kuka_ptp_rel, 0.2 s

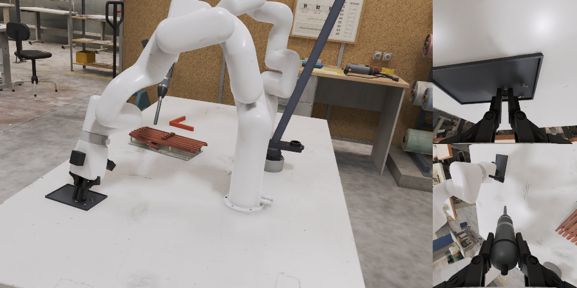R joints 53 -2 -8 110 40 51 18, 397 128 354, -6 65 -76, 7 -76 -65, 35. L joints -10 19 -8 133 -37 21 -92, 516 500 32, 10 31 -95, -95 32 0, 10. Camera -16 1429 593, 15 -93 -35, -97 -20 10

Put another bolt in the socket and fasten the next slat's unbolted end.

R: GRIP(20.0)
L: PTP_REL {A1 0.07, A2 0.03, A3 -0.03, A4 -0.07, A5 0.05, A6 0.11, A7 0.21}
L: GRIP(5.0)
